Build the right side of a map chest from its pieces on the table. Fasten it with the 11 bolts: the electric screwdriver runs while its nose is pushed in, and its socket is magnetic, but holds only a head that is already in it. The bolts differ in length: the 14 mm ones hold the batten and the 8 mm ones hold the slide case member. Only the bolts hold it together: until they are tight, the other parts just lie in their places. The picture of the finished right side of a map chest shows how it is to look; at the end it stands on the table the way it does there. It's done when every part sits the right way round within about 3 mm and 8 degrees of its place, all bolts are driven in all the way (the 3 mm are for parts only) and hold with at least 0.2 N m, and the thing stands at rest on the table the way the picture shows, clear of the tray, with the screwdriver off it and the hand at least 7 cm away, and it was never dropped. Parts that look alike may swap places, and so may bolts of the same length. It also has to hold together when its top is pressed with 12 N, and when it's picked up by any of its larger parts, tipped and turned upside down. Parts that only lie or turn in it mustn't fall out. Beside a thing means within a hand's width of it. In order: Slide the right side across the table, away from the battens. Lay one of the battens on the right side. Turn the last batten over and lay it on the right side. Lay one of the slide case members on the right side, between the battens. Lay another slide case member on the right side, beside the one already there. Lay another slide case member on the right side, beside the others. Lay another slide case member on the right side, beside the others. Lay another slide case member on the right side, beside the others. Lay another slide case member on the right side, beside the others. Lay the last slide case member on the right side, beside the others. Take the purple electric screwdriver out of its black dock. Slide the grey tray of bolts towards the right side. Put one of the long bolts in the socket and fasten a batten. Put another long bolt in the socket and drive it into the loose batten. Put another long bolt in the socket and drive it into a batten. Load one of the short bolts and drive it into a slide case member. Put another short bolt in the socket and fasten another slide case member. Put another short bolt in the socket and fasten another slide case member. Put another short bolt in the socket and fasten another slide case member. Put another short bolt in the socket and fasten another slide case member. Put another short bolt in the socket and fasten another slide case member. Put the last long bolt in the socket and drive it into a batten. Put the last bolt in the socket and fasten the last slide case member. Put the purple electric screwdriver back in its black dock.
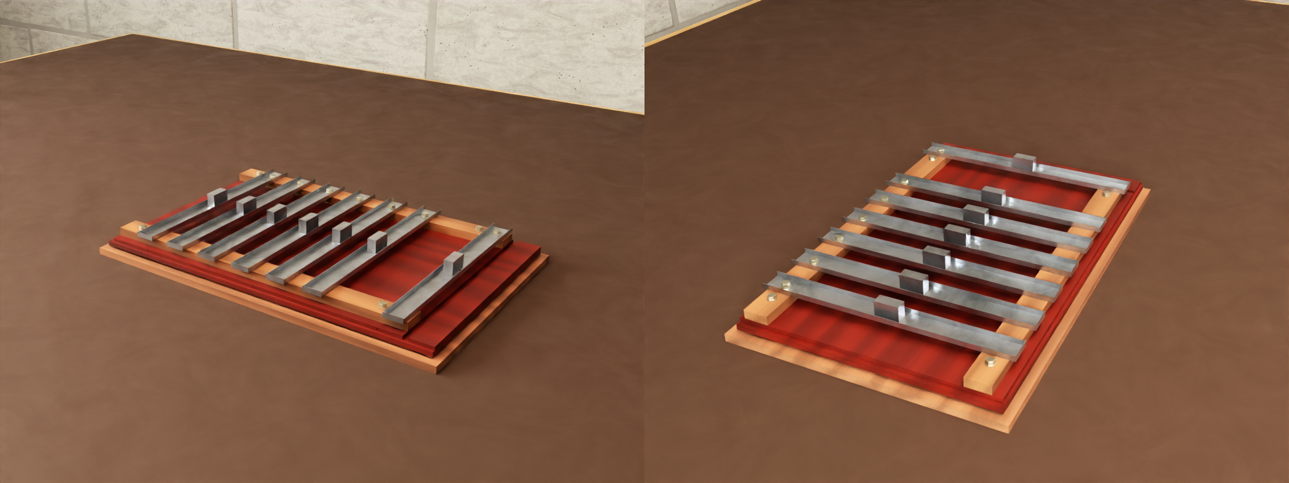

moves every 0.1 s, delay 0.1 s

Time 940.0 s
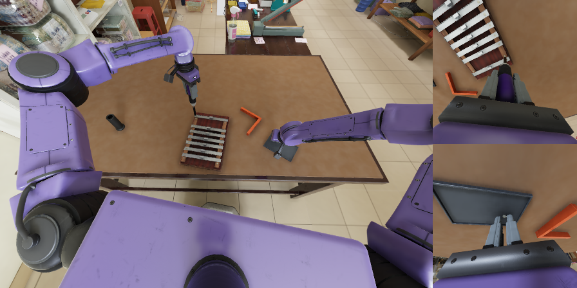C562 R576661346511590541403501525013e603545283 L473618378501600502431499573031e415552317

R497484503488470498503
R497484503487464498500e514501489
R497488503487461499495
R496494502488462501500
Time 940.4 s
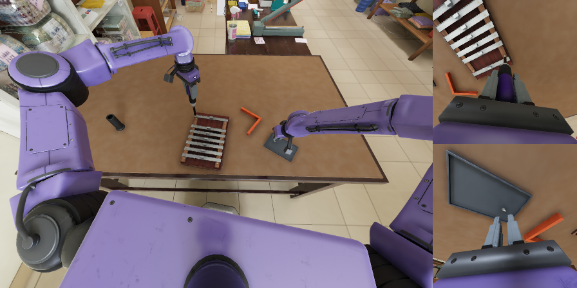C562 R575655347502595531400505493012e602541281 L473618378501600502431499573031e415552317

R496502502490467502500
R497509501493476502500
R498514501496485501500
R498514501
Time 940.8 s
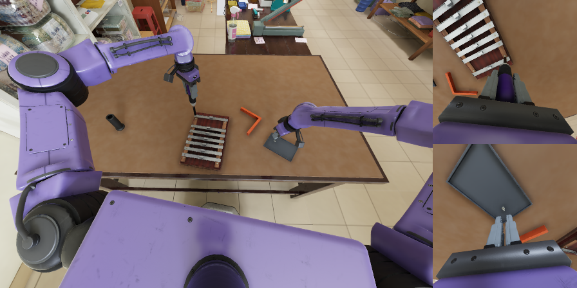C562 R574656347491598520409500459010e609548279 L473617378501600502431499573031e415552317

R499512500500497500500
R499507500
hold
hold
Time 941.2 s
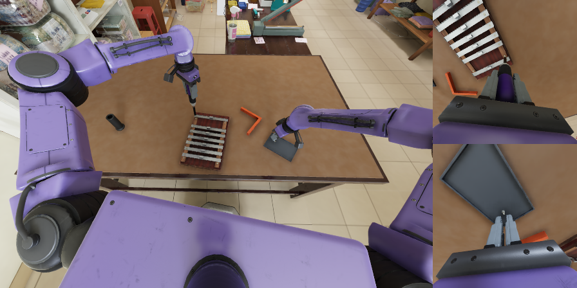C562 R574660348491598519411500455010e609552280 L473617378501600502431499573031e415552317

hold
R500500500
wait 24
R500502500500501500500
R500504501500502500500
R499506501500504500500
